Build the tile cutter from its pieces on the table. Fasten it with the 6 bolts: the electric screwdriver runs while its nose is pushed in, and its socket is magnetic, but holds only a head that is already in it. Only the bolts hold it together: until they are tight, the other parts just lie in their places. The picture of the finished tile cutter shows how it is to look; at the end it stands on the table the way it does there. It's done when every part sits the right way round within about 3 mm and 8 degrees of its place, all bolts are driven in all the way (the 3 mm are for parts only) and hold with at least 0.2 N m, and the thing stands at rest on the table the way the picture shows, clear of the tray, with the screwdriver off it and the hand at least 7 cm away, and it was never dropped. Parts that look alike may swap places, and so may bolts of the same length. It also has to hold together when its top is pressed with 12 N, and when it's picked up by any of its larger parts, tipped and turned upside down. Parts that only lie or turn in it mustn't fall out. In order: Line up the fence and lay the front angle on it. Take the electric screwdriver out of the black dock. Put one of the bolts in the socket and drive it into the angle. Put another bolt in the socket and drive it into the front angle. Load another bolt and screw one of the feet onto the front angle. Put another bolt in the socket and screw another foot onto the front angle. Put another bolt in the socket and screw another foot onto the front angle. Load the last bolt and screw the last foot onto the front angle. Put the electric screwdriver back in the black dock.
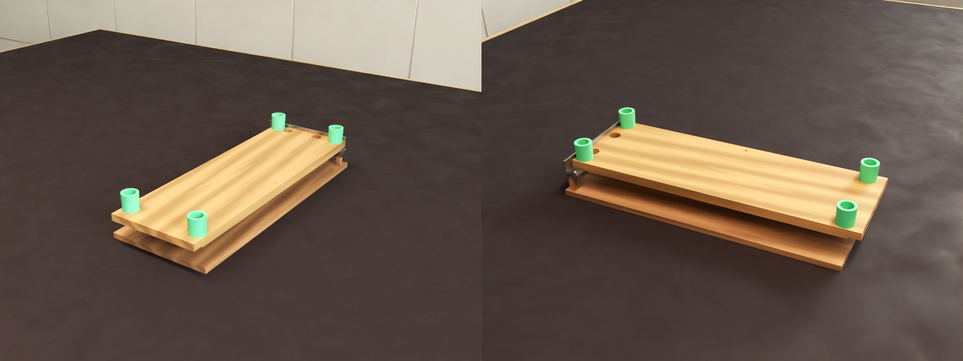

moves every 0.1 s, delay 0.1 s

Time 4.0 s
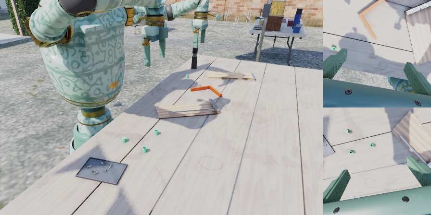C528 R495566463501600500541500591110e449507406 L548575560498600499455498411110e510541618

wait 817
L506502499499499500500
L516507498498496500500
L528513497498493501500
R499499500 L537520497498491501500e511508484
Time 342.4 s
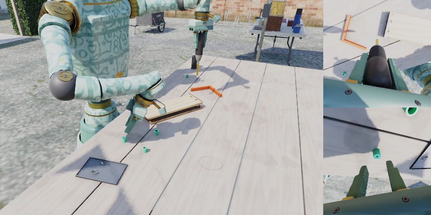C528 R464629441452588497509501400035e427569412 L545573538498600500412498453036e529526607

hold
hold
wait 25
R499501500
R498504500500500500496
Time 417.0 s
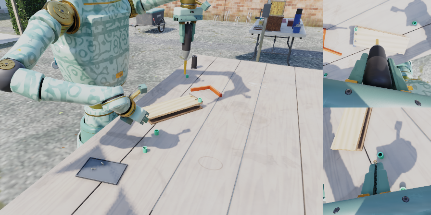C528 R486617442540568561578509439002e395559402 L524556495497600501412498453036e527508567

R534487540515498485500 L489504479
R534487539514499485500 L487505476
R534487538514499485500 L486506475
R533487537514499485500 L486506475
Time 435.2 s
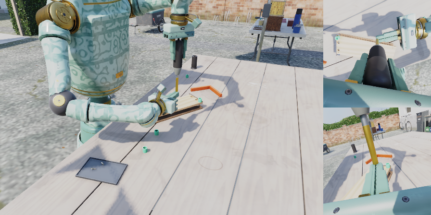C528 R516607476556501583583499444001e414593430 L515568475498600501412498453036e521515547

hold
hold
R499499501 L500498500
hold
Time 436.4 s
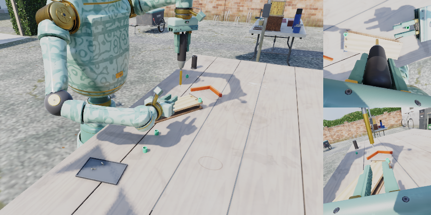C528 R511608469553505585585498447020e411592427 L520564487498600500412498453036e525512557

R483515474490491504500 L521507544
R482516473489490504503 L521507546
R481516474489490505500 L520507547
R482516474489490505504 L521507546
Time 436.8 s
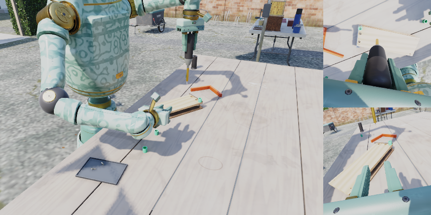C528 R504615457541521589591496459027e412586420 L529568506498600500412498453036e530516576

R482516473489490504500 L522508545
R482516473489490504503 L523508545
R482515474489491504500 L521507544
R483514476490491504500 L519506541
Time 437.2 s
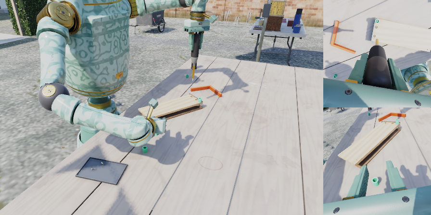C528 R496622445526537589596497473034e414580416 L539571525497600500412498453036e531520594

R487511481492493504500 L514505532
R492507488495495503500 L509503521
R495503494 L505500511
R498500498499499500504
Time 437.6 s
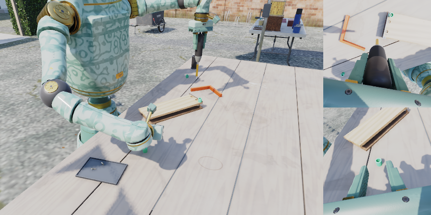C528 R491626438516547587598499482034e417577414 L544574537497600500412498453036e529523607

hold
R500499500500500500497
hold
hold
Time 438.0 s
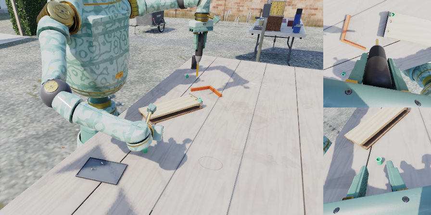C528 R491626438516547587598499482035e418577414 L545574537497600501412498453036e528523607

R499500501
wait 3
B500499500
B500492500
B501479500
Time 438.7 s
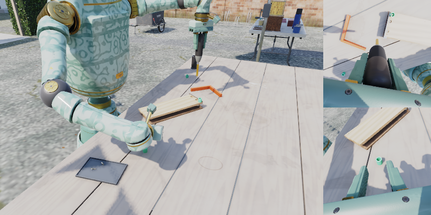C528 R491626438516547587598499482035e418577413 L545574537497600501412498453036e528523607

B501466500
B501460499
B501462499
B501471500
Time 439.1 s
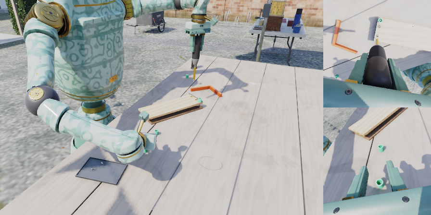C528 R485627424516547587598499482035e412577402 L538574523498600501412498453036e523523596

B500484501
hold
R500498502499500500500
R500499501
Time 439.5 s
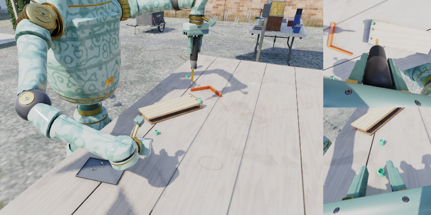C528 R483626419516547587598499482035e409577395 L536574519498600501412498453036e520523589

hold
hold
hold
hold
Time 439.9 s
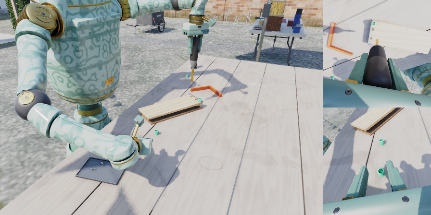C528 R483626419516548586598499482035e409577395 L536574518497600501412498453036e520523589

hold
hold
hold
hold
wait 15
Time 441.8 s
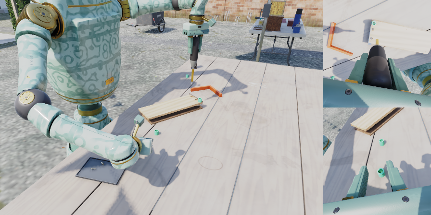C528 R483626419516548586598499482035e409577395 L536574519497600501412498453036e520523589

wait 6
R500502501
R500505502500500500503
R500509503
R500512503500500500492
R500515504
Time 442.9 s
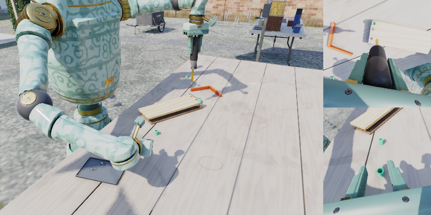C528 R483629420516548586598499482038e410578396 L536574519497600501412498453036e520523589

R501517505
R501516505
R501515506
R500512506
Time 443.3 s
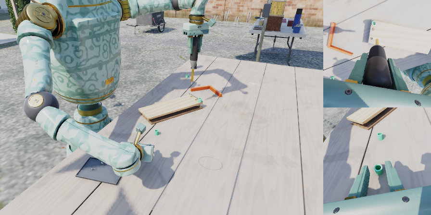C528 R484635422516547587598499482031e413580399 L536574519497600501412498453036e520523589

R500509506499500500503
R500506505
R500504505500500500497
R500503504
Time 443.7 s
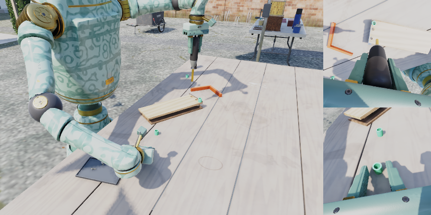C528 R484640424516548586598499483034e414582401 L536574519497600501412498453036e520523589

R500502503
R500501501
hold
hold
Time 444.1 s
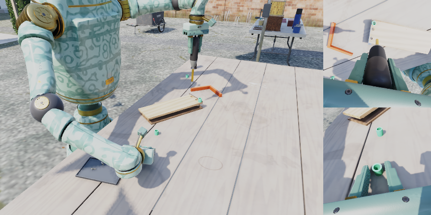C528 R484641425516548587598499482029e414583402 L536574519497600501412498453036e520523589

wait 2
R500499500500500500497
hold
R499500500500500500497
R499500500500500500497
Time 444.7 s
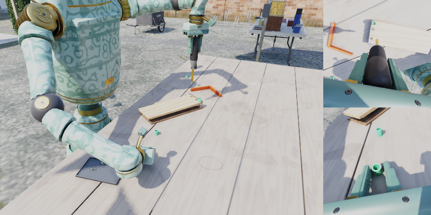C528 R484641425516548586598499482026e415583402 L536574519497600501412498453036e520523589

R499500500500500500497
R500499501500500499497
R500499501500500499497
R499499500500500500497
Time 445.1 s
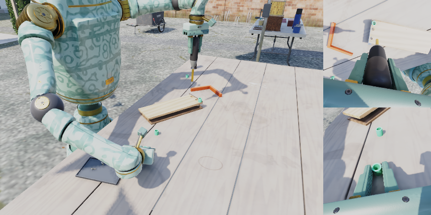C528 R484641425516547587598498482019e414583402 L536574519497600501412498453036e520523589

R499499500500500500497
hold
hold
hold
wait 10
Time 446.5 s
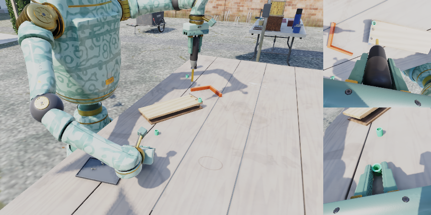C528 R484641425516547587598499482018e414583402 L536574519497600501412498453036e520523589

hold
hold
hold
hold
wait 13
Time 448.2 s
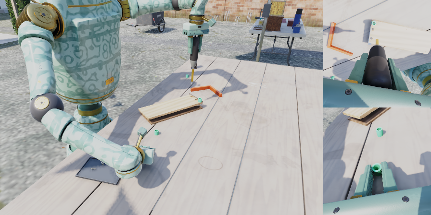C528 R484641425516547587598499482018e414583402 L536574519497600501412498453036e520523589

hold
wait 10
R500497500 L496498500
R499492500 L491497499
R499485501 L483495498
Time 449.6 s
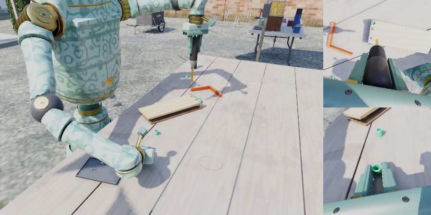C528 R484640425516547587598499482018e414583402 L535574519497600501412498453036e520523589

R499477503 L474492496
R498474509500501500500 L468491495
R496476520 L464491494
R494482531500501500500 L463491494
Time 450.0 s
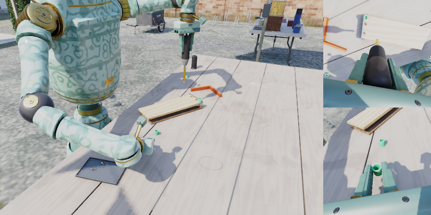C528 R484631428517548586598499482018e409580398 L524571517498600501412498453036e520521589

R493487539500502500500 L463491494
R492489543 L463492494
R492489545501502500500 L463491494
R492490545501502500500 L464491494
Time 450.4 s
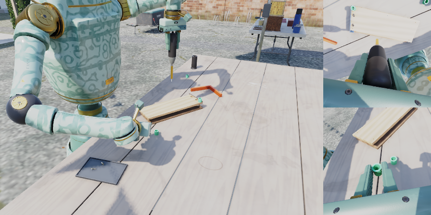C528 R481626445519549585598499480018e401581397 L509568514498600501412498453036e520516586

R492490545501502500500 L463492494
R492490545 L463492493
R492490544500502499500 L463491493
R491491544 L465492494
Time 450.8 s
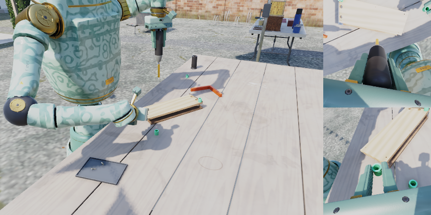C528 R478622464521548585597499477018e397583398 L493565511498600501412499453036e520509580

R491491543501502500500 L467495494e499490479
R492495538 L474501495
R495502528500501500500 L484508497
R497511518500501500500 L492514499
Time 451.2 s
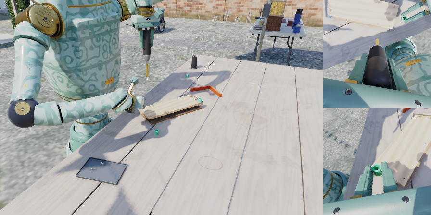C528 R475619479523548585597499475018e397587401 L482565509498600501412499453036e519505571

R498520508e495511513 L496518500
R498521503 L498517500
R499516500 L499512500
R500510500 L500506500
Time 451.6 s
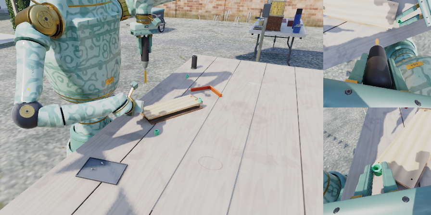C528 R474627484523547585597499474018e396591406 L480573509498600501412498453036e521509568

hold
hold
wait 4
L499499501
hold
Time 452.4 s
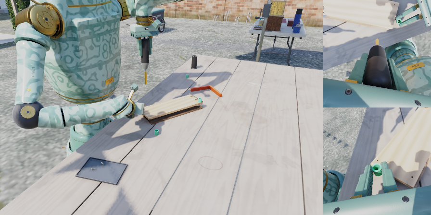C528 R474628484523548585597499474018e396592407 L480574509497600501412498453036e521510568

hold
hold
hold
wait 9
R500500501500500500491 L499499499
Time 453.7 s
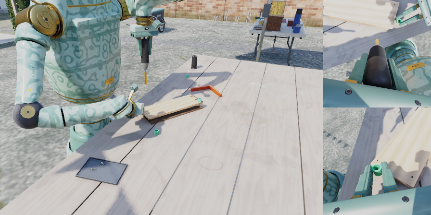C528 R474628484523548585597499474018e396592407 L480574509497600501412498453036e521511568

R500500503500500500491 L498501495
R501500506500500499491 L497504490
R503500510 L495507483
R504501513 L493510478
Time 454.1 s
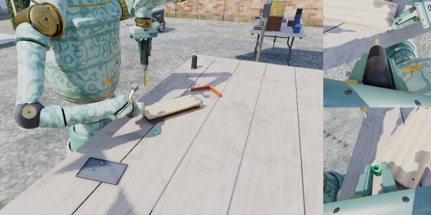C528 R474629486524547585597498474017e396592408 L479576506498600501412498453036e521511565

R504502515 L493512476
R503502515499500499500 L493512477e499512473
R503502513 L494512482
R502503510 L495513488
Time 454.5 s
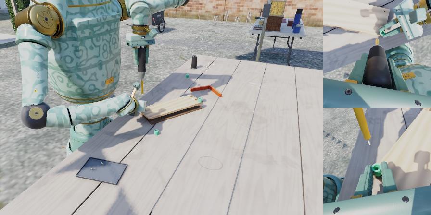C528 R476630492524548585597498474017e399594411 L476581496498600501412498453036e521515553

R501504506 L497513494
R500504502 L499512498
R500503500 L500508500
R500502500 L500505500
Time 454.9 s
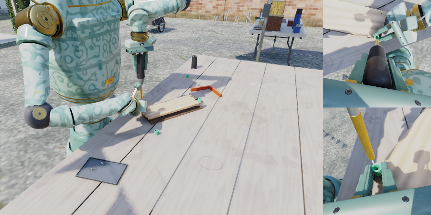C528 R477631494524548584597497474017e400596413 L475587494497600501412498453036e521519549

hold
hold
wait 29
L500499501
L500501501
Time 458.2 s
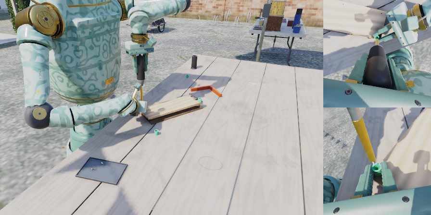C528 R477632494524548584597497474017e400596413 L475588494498600501412498453036e521521549

L500503500
L500505500
L500505500
R499500501 L500505501
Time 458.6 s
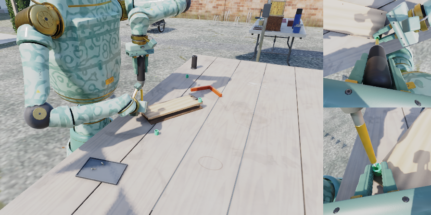C528 R477632494524548584597497474017e400596413 L476590494498600501412498453036e521522549

R499499501 L499503500
L499502500
hold
hold
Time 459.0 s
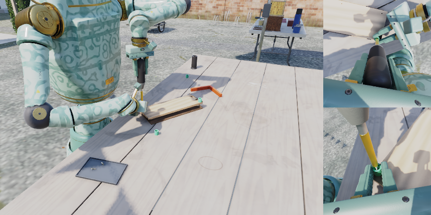C528 R476632494524548584597497474017e400596413 L476592494498600501412498453036e522524548

hold
hold
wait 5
L500499500
L500501500
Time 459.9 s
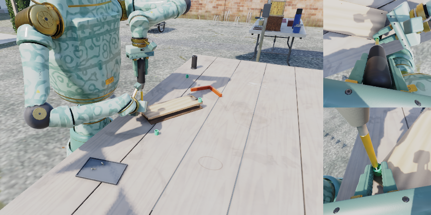C528 R477632494524548584597497474017e400596413 L476592494498600501412498453036e522524548

L500503501
L500503501
L500503500
L499504500
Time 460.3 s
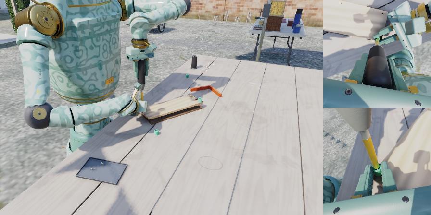C528 R477632494524548584597497474017e400596413 L476594494497600501412498453036e522525548

L499504500
L499503500
L500503500
L500504501
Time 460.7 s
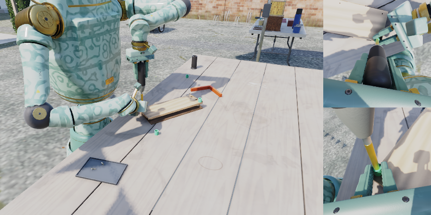C528 R477632494524548584597497474017e400596413 L476595494498600501412498453036e522526548

hold
hold
L500502500
hold
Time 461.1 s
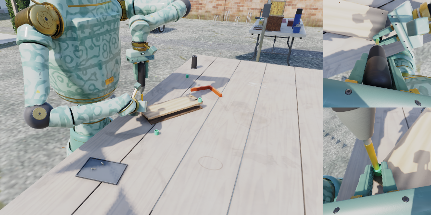C528 R476632494524548584597497474017e400596413 L476596494497600501412498453036e522527548

hold
Le496475494
L500503500
hold
